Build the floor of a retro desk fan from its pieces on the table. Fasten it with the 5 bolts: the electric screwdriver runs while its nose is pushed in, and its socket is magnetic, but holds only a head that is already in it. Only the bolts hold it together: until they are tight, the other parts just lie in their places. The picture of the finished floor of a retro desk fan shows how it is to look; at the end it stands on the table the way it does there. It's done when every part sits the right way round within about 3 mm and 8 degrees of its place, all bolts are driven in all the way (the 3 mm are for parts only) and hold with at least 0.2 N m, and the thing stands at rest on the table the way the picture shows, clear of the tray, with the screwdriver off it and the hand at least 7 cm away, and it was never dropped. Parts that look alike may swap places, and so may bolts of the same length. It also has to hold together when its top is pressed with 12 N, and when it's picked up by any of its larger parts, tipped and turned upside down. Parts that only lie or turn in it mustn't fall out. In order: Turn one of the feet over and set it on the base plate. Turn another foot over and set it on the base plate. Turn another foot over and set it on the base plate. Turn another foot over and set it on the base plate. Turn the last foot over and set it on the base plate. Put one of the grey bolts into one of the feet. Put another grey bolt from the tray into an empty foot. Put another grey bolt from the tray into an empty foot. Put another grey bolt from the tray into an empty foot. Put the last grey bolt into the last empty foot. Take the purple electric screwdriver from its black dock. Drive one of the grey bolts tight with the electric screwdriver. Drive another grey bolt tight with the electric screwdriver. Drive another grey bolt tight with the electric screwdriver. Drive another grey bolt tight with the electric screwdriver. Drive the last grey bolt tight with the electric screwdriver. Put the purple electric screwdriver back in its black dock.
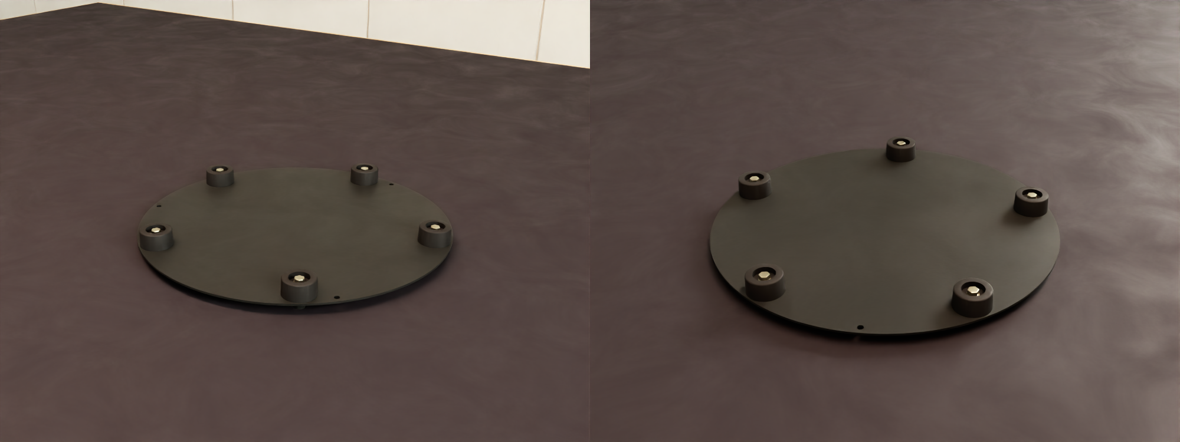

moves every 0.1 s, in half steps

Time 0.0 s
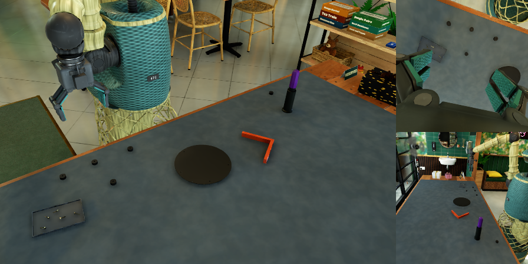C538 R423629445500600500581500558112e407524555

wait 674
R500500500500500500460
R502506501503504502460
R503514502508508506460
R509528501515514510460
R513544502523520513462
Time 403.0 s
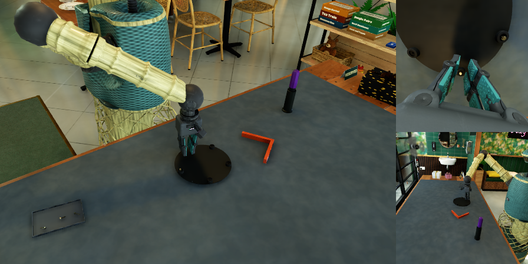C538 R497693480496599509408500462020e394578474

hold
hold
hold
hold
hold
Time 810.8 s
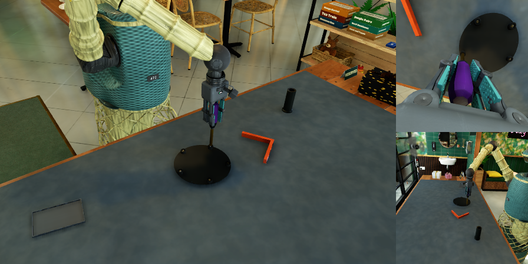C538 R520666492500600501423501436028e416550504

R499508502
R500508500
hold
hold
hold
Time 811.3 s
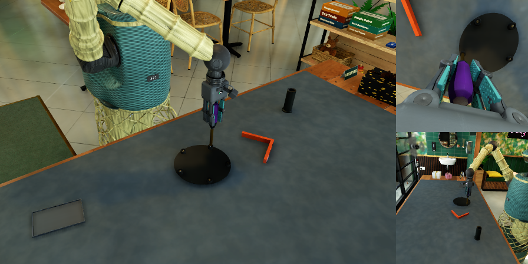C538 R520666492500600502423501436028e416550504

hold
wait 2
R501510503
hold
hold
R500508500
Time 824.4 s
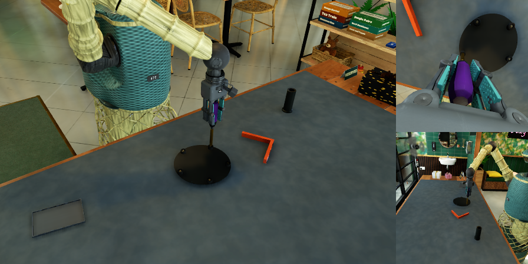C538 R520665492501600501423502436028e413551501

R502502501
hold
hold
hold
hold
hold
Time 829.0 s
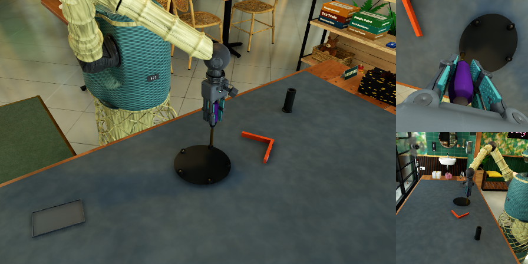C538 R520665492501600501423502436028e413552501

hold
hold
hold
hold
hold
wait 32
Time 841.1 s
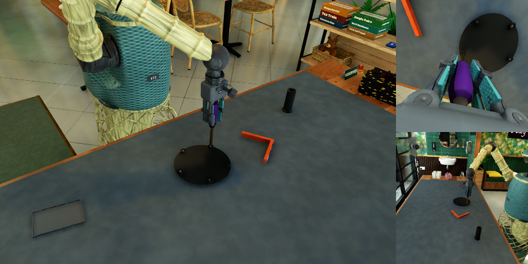C538 R520666492501600501423502436028e413552501

hold
hold
R500508500
hold
hold
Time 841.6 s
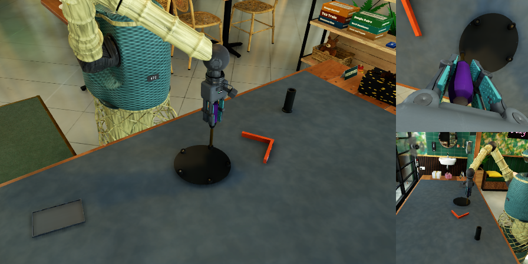C538 R520666492501600501423501436028e414552501

hold
R500510500
hold
hold
R500508500
hold
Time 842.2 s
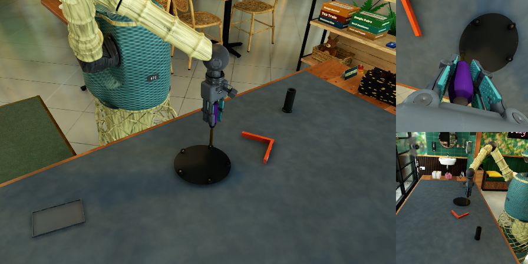C538 R520666492501600501423501436028e414552501

hold
R503508499
hold
hold
hold
R502510501
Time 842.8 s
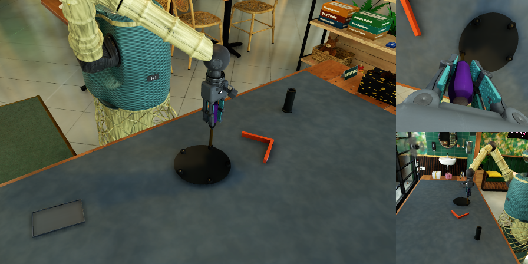C538 R520666492500600501423501436028e414552501

hold
hold
R501508498
hold
hold
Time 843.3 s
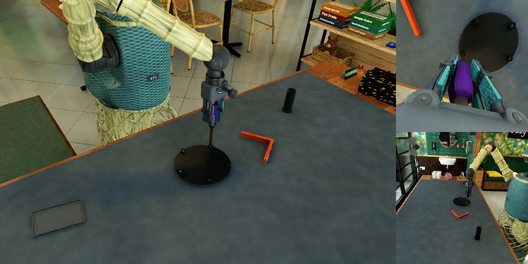C538 R520666492500600501423501436028e414552501

hold
hold
hold
R502510501
hold
hold
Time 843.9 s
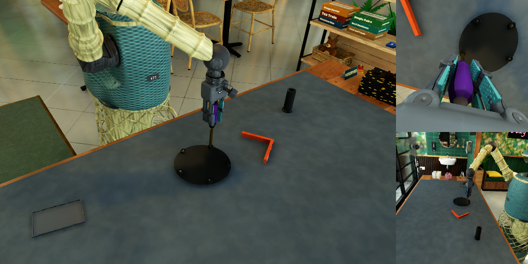C538 R520666492500600501423501436028e414552501

hold
hold
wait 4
R498508499
hold
R498510499
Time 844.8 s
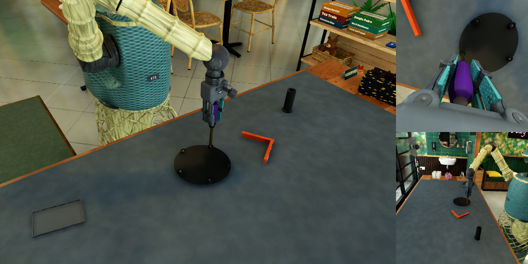C538 R520666492501600501423501436028e413552501

hold
R500508500500500500500
hold
hold
R500510500
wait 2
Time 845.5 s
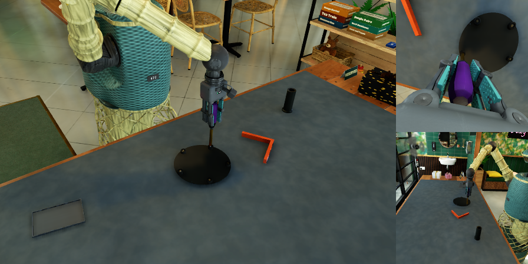C538 R519666492501600501423502436028e413552501

R500508500
hold
hold
R500510500
hold
hold
R500508500
hold
hold
R500510500
hold
hold
R500508500
hold
hold
R500510500
hold
hold
R500508500
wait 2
R502510501
hold
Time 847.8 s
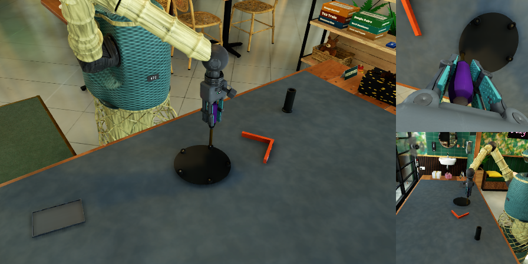C538 R519666492502600501423502436028e413552501

R500508500
hold
R500510500
hold
hold
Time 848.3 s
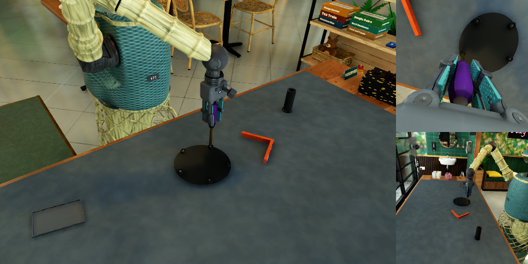C538 R519666492501600501423502436028e413552501

R500508500
hold
hold
hold
hold
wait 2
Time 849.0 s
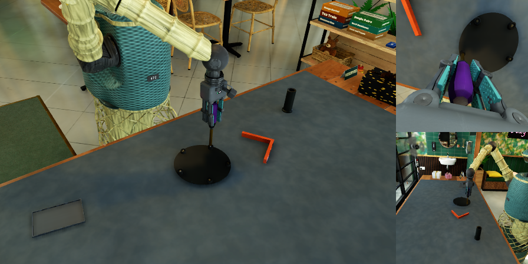C538 R519666492502600501423502436028e413552501

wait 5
R500510500
hold
hold
R500508500
hold
hold
hold
R502510501
hold
hold
R500508500
hold
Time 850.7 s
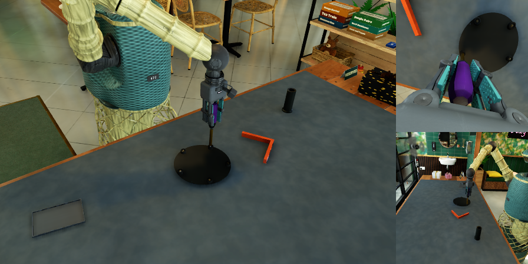C538 R520666492501600501423502436028e413552501

hold
hold
hold
R500510500
hold
R500508500
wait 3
R500510500
hold
hold
R502508501
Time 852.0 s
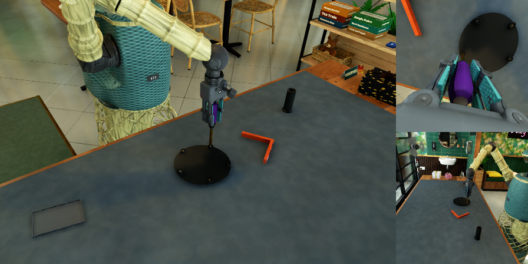C538 R519666492502600501423502436028e413552501

hold
hold
R500510500
hold
R500508500
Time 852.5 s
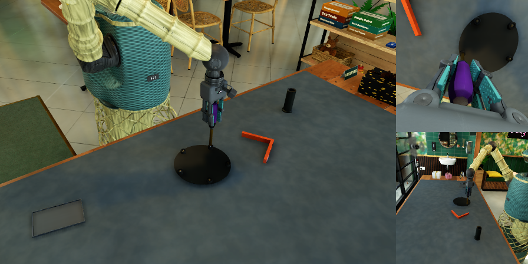C538 R519666492501600501423502436028e413552501

hold
hold
hold
R500510500
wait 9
R500508500
R499504502
hold
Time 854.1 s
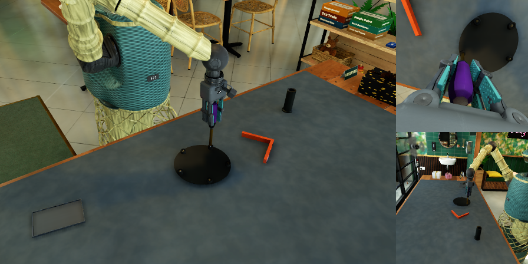C538 R519666492502600501423502436028e413552501

R501504503
R502502501
hold
hold
R499502502
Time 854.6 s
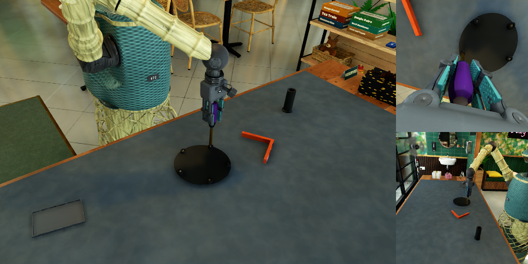C538 R519665492501600501423502436028e413551501

hold
R500502500
R502502501
hold
hold
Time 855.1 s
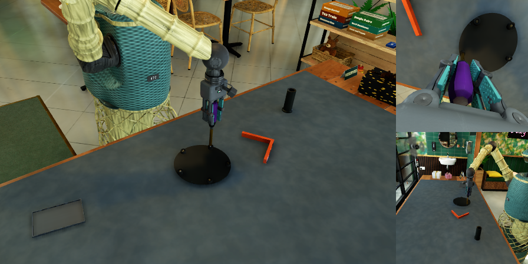C538 R520665492501600501423501436028e413551501

R500500500
hold
hold
hold
hold
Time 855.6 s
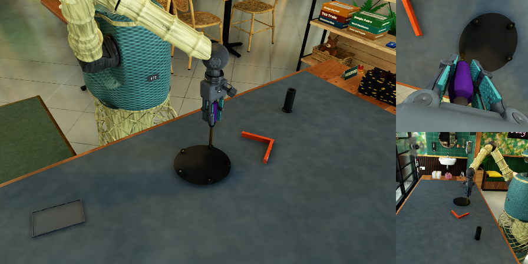C538 R519665492501600501423502436028e413551501

hold
hold
hold
hold
hold
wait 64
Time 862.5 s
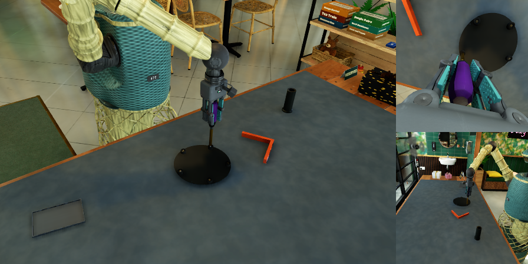C538 R519665492501600501423502436028e413551501

hold
hold
hold
hold
hold
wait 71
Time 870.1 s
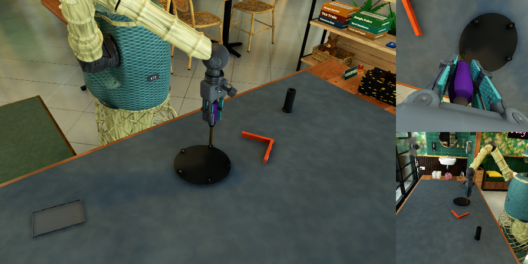C538 R519665492501600501423502436028e413551501

hold
hold
hold
hold
hold
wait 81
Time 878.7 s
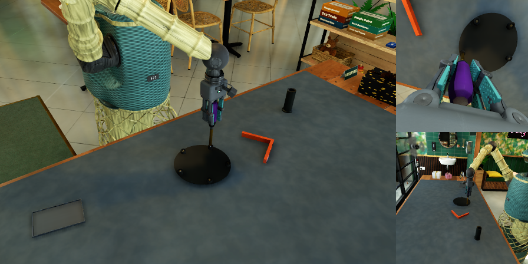C538 R519665492501600501423502436028e413551501

hold
hold
hold
hold
hold
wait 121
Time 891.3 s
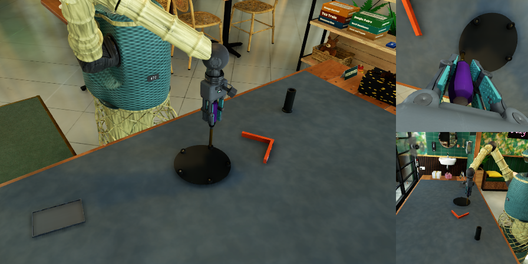C538 R519665492501600501423502436028e413551501

hold
hold
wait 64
R502502501
hold
R504500501
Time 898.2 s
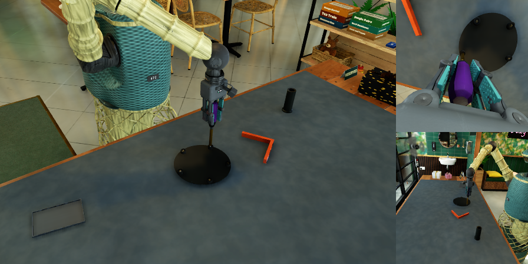C538 R520665492501600501423501436028e413551501

hold
hold
hold
hold
R502498501
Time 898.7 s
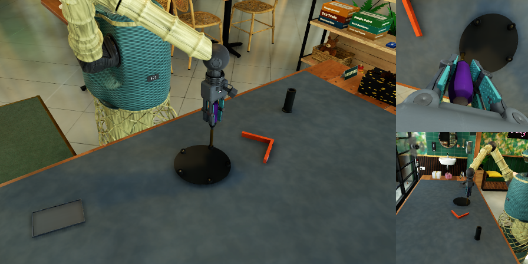C538 R520665492501600501423502436028e413552501

R502500501
hold
hold
hold
hold
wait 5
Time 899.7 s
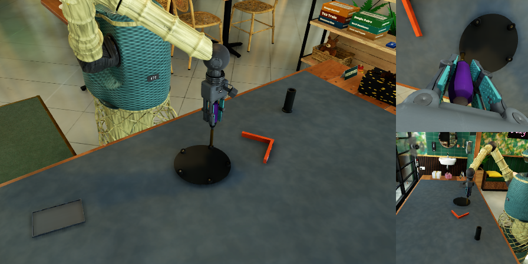C538 R520665492501600501423501436028e414551501

hold
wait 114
R500500500
R500504500502500501500
R500506500
R500508500
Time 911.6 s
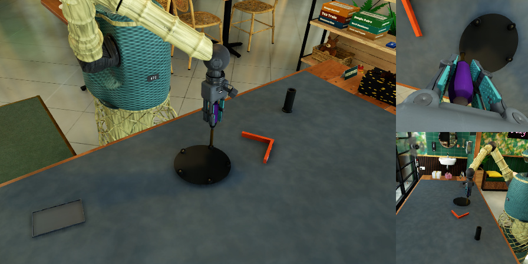C538 R520666492501600501423502436028e414552501

hold
R500506500
R500508500
hold
R499508502
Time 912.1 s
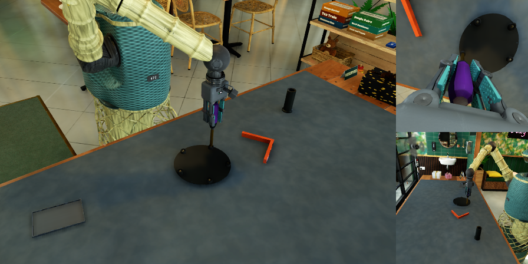C538 R520666492501600501423502436028e414552501

hold
R500508500
hold
R500508500
hold
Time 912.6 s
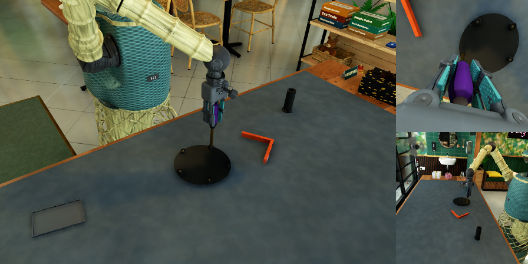C538 R520666492501600501423502436028e414552501

R499508502
hold
R500510500
hold
hold
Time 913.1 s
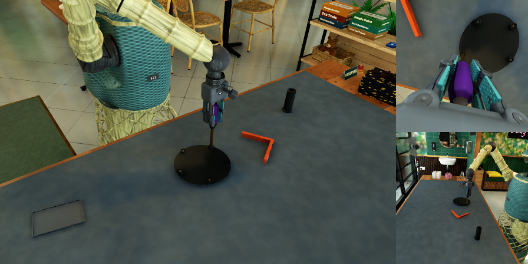C538 R520667492501600501423502436028e414552501

hold
hold
hold
hold
R500510500
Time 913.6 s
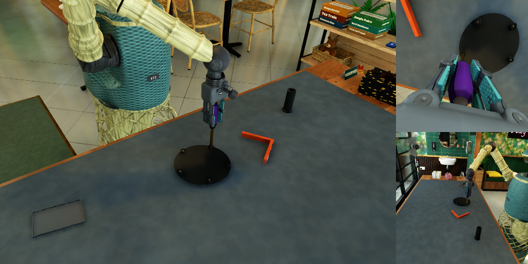C538 R520667492501600501423502436028e414552501

hold
hold
hold
hold
hold
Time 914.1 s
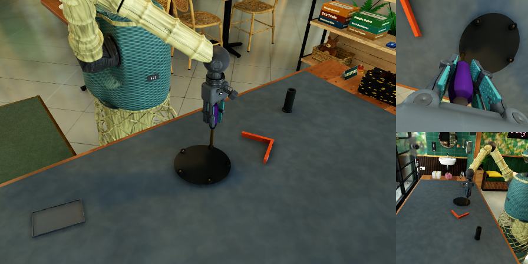C538 R520667492501600501423502436028e414552500

hold
hold
R499510502
hold
hold
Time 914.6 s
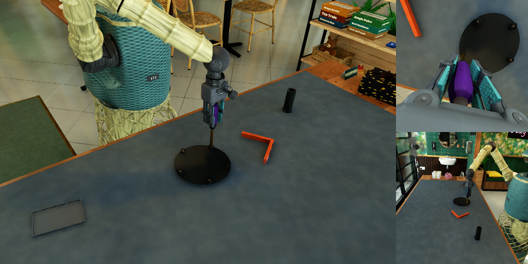C538 R520667492501600501423502436028e414552501

R500508500
hold
hold
hold
R500510500
